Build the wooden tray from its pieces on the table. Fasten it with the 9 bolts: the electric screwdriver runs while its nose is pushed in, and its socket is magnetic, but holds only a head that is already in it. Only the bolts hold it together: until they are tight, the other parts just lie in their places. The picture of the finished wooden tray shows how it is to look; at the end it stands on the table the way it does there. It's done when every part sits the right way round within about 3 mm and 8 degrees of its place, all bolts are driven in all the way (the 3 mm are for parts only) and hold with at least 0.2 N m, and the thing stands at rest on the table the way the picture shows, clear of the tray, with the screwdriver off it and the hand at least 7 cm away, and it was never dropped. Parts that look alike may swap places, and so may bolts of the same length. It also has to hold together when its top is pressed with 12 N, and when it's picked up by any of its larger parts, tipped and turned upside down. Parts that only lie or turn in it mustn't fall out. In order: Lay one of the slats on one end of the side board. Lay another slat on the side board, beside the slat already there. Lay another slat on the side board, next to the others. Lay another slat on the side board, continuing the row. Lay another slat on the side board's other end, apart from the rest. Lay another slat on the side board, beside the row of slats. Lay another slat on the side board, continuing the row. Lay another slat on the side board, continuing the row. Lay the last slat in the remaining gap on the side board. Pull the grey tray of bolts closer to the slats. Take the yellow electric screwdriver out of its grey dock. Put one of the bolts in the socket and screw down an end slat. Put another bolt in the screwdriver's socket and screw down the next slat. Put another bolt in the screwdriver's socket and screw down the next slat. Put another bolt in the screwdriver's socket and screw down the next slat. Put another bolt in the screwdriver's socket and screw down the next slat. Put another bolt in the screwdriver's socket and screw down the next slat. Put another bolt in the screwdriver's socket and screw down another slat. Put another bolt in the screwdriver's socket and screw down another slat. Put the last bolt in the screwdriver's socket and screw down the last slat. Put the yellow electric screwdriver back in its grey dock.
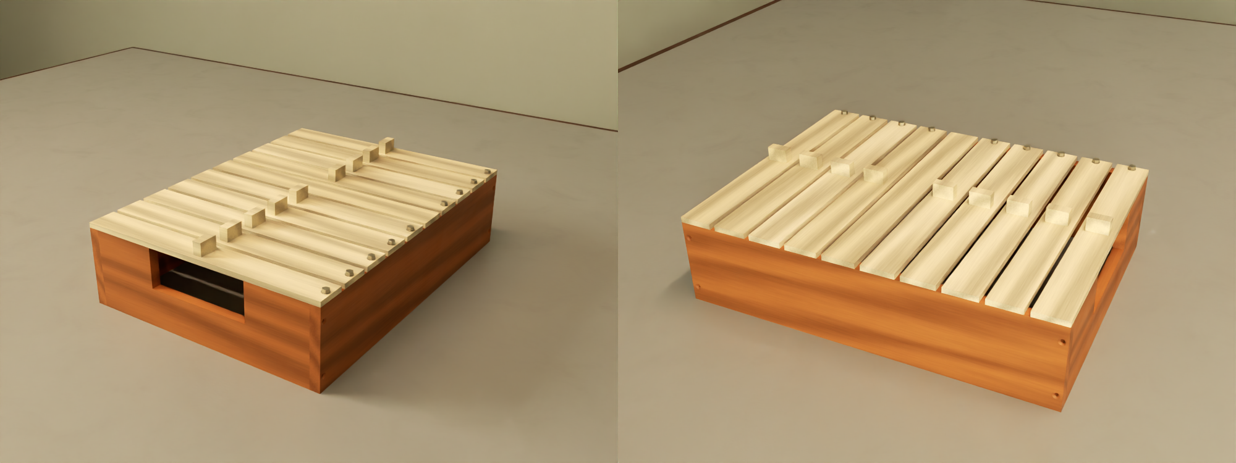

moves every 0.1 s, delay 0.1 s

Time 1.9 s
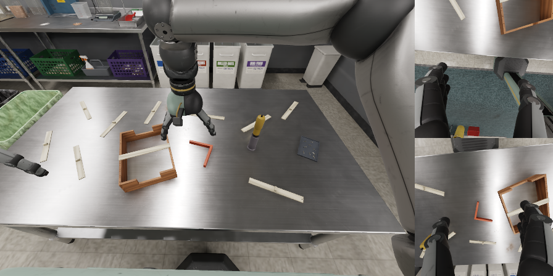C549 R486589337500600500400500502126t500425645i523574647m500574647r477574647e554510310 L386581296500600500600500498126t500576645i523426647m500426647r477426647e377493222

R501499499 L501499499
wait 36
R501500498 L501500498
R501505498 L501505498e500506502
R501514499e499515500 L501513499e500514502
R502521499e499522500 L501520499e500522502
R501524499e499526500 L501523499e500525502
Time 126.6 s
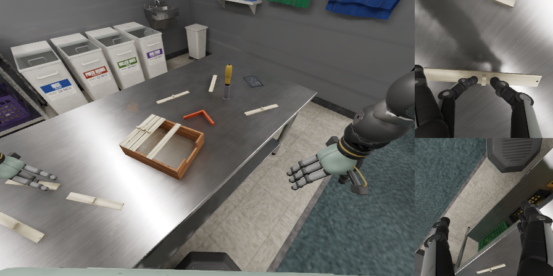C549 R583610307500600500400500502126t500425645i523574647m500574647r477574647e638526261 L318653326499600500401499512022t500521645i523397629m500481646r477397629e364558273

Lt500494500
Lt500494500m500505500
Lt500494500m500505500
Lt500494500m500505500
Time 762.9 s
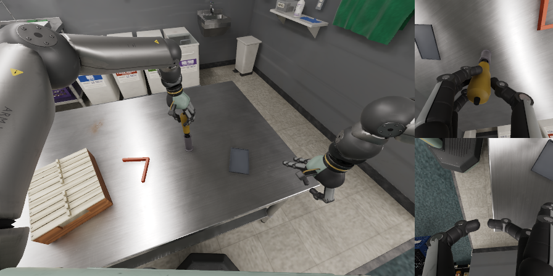C549 R583625307500600500471500596012t500484629i523601631m500514631r477603629e639538264 L473622385509600503402508520030t500519644i523488644m500471646r477486645e432528318

L499501499
L499500498
L499500498
L499501498
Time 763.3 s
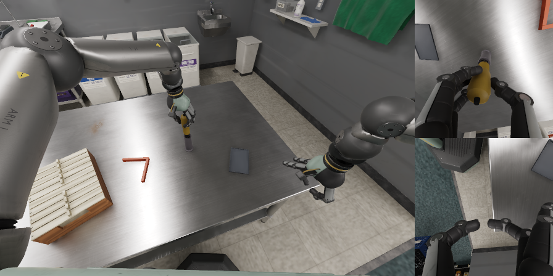C549 R583625307500600500471500596012t500484629i523601631m500514631r477603629e639538264 L473624385509600503402508520030t500519644i523488644m500471646r477486645e431529318

hold
hold
hold
hold
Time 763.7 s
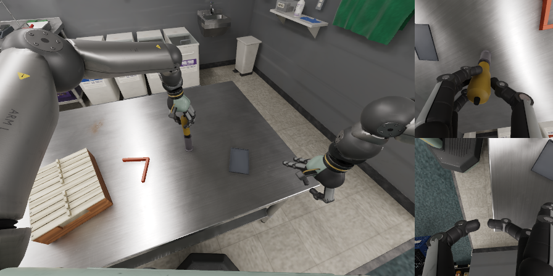C549 R583625307500600500471500596012t500484629i523601631m500514631r477603629e639538264 L473625384509600503402508520030t500519644i523488644m500471646r477486645e431529318

hold
Lm500533487
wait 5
L498500498
L498502498
L499503498
L499503499t500478490i500502499m500524492r500505498
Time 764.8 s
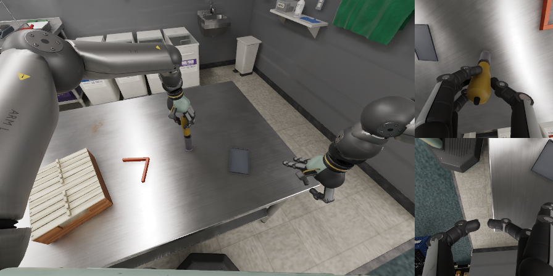C549 R583625307500600500471500596012t500484629i523601631m500514631r477603629e639538264 L473626384509600503402508520030t500519644i523488644m500471646r477486645e431530318

Lt500491497i500501499m500511497r500502499
Lt500501500i500499500m500500501r500499500
Lm500500501
Lm500501500
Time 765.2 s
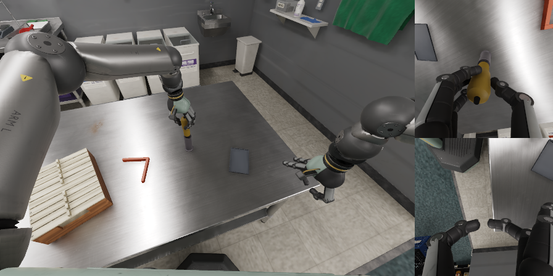C549 R583625307500600500471500596012t500484629i523601631m500514631r477603629e639538264 L473626385509600503402508520035t500521644i523487644m500468647r477485645e431530318

L499499498
L499500498t500501500i500498500m500500499r500498500
Lt500506500i500493500m500495499r500493500
Lt500510500i500484501m500493499r500485501
Li500481502m500493500r500484501
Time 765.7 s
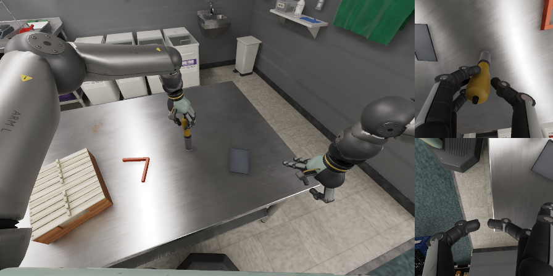C549 R583625307500600500471500596012t500484629i523601631m500514631r477603629e639538264 L473627384509600503402508520044t500525644i523481645m500464646r477479645e431530318

L499499499i500483502m500495500r500485501
Li500494501m500500501r500495500
Li500501500m500503500r500501500
Li500504500m500504500r500504500
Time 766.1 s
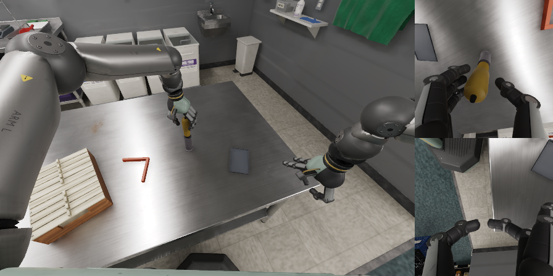C549 R583626307500600500471500596012t500484629i523601631m500514631r477603629e639538264 L473627385509600503402508520052t500531644i523468646m500461647r477468646e431530319

Lt500500501m500504500
Lm500504500
hold
Lm500503500
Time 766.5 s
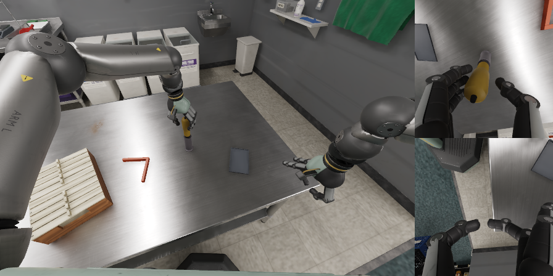C549 R583626307500600500471500596012t500484629i523601631m500514631r477603629e639538264 L473627385509600503402508520048t500531645i523471646m500465647r477471646e431530319

Lt500503500i500498500m500499500r500498500
Lt500506500i500494500m500495500r500494501
Lm500494500
Lm500496500r500496500
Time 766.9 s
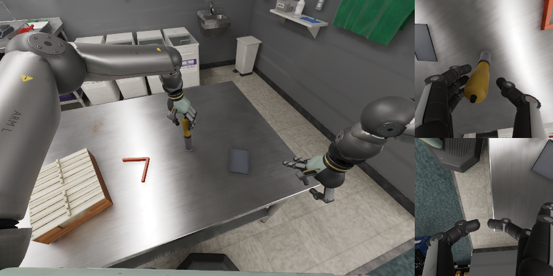C549 R583626307500600500471500596012t500484629i523601631m500514631r477603629e639538264 L473627385509600503402508520055t500535645i523467646m500462647r477466647e431530319

Li500499500m500499500r500499500
Lt500504500i500496500m500498500r500496500
L499499499t500505500i500496500r500496500
Lt500504500r500496500
Lm500501500
hold
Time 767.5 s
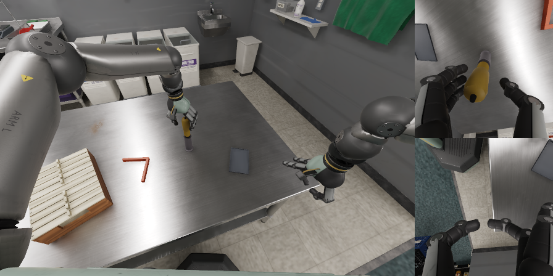C549 R583625307500600500471500596012t500484629i523601631m500514631r477603629e639538264 L473627385509600503402508520062t500540645i523462646m500460647r477461647e431530319

L499498499t500501500i500498500m500501500r500499500
L499494499
L500487498t500501500m500499500r500499500
L499477498t500502500i500498500r500498500
L498468498i500499500
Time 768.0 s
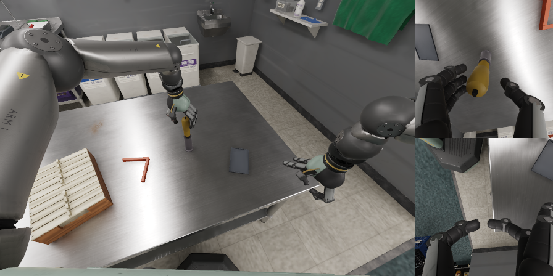C549 R583626307500600500471500596012t500484629i523601631m500514631r477603629e639538264 L473622385509600503402508520063t500541645i523460646m500460647r477460647e431527318

L498463498t500503500i500497500m500497500r500497500
L499463498t500501500i500499500m500499500r500499500
L500471499t500503500i500498500m500498500r500498500
L500481499t500502500
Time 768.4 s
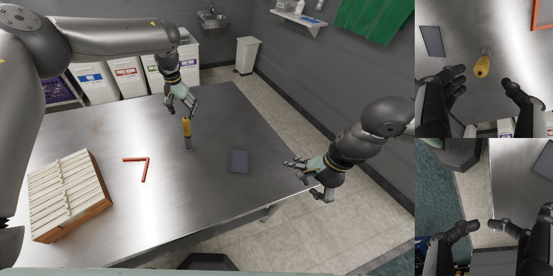C549 R583625307500600500471500596012t500484629i523601631m500514631r477603629e639538264 L473607385509600504402508520067t500543645i523459646m500459647r477459647e432520316

L499491499
Lm500499500
hold
L499499498
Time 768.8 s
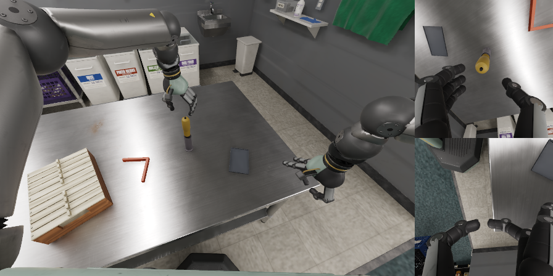C549 R583626307500600500471500596012t500484629i523601631m500514631r477603629e639538264 L473605385509600503402508520069t500544645i523458646m500458647r477458647e432519315

hold
hold
hold
hold
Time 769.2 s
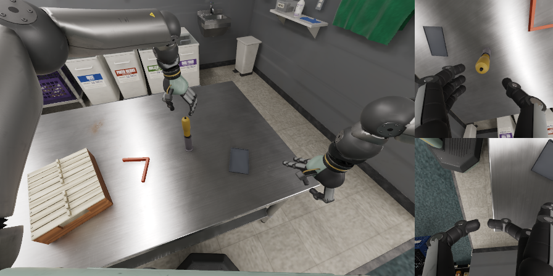C549 R583626307500600500471500596012t500484629i523601631m500514631r477603629e639538264 L473605384509600503402508520069t500544645i523458646m500458647r477458647e432519315

hold
hold
hold
hold
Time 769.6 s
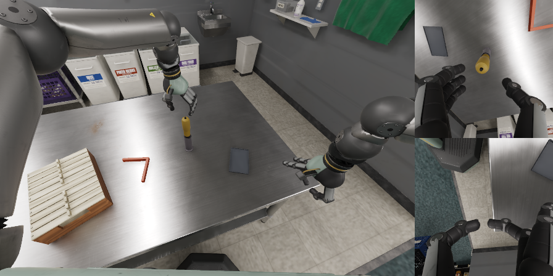C549 R583626307500600500471500596012t500484629i523601631m500514631r477603629e639538264 L473605384509600503402508520069t500544645i523458646m500458647r477458647e432519315

done
